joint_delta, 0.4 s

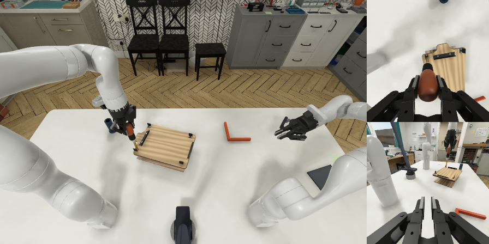R joints -70 67 -46 82 -8 103 132, 345 -446 968, -31 92 -23, 95 32 0, 13. L joints 28 1 8 113 -1 66 -82, 339 225 1031, 0 -2 -100, 89 -46 1, 34. Camera -84 -1 1581, 63 -1 -77, -1 -100 0

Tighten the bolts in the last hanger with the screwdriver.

L487497510506500497522466
